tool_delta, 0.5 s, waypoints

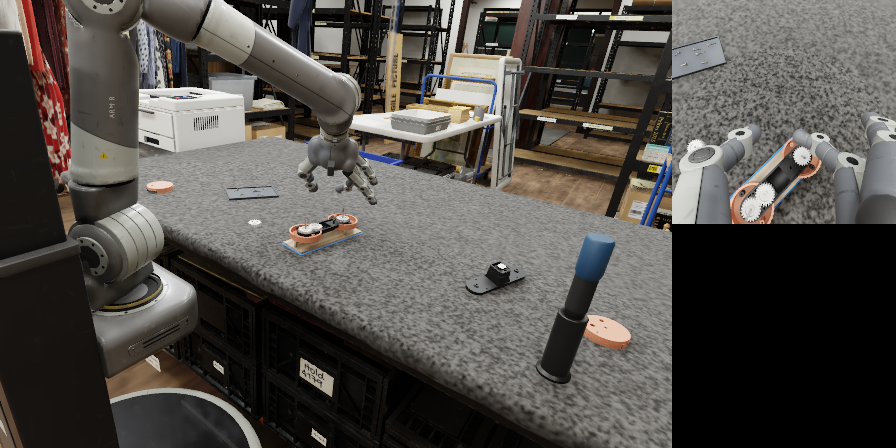R 8 316 966, 1 82 57, 100 2 -4, 42, tips 0 -44 178, 30 106 170, 0 22 175, -30 106 171. Base. Camera 427, 3 40 92, 100 -7 0

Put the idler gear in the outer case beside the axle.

R506452525506464485496t500514480i500512492m500507486r500512492
